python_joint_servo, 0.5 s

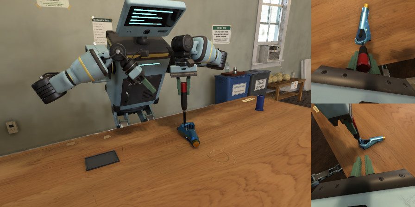R joints 101 50 -54 131 85 -75 12, 443 -102 974, 27 58 -77, 91 -42 0, 12. L joints 119 16 -73 97 -92 108 51, 485 34 951, 3 2 -100, -49 -87 -3, 28. Torso joints 342. Base. Camera 1115 -438 1143, -85 44 -29, 47 88 -5
right.servo_j([1.762, 0.869, -0.937, 2.291, 1.482, -1.308, 0.217])
right.gripper.move(0.012)
left.servo_j([2.085, 0.275, -1.272, 1.690, -1.602, 1.879, 0.884])
left.gripper.move(0.028)
torso.move(0.342)
base.move(0.000, 0.000, 0.000)

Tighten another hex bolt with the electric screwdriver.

right.servo_j([1.760, 0.871, -0.937, 2.291, 1.482, -1.306, 0.215])
left.servo_j([2.102, 0.280, -1.282, 1.680, -1.561, 1.853, 0.878])
left.gripper.move(0.001)
